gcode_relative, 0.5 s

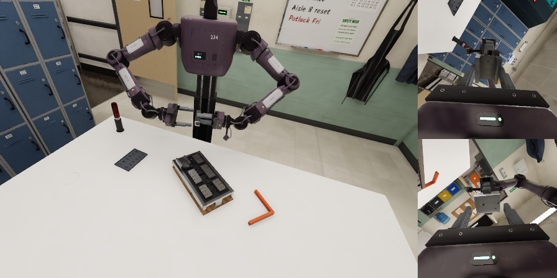R 386 -38 249, 0 100 0, -86 0 50, 74. L 384 8 248, 0 -100 1, 50 1 86, 52. Base. Camera 1203 79 753, -79 -1 -61, -8 99 9

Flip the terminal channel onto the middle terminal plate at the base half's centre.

T1 G91 G1 X-0.7 Y-37.4 Z-0.1
T2 G91 G1 X18.8 Y28.4 Z-15.0 A9.6 B0.8 C0.1 S42.2
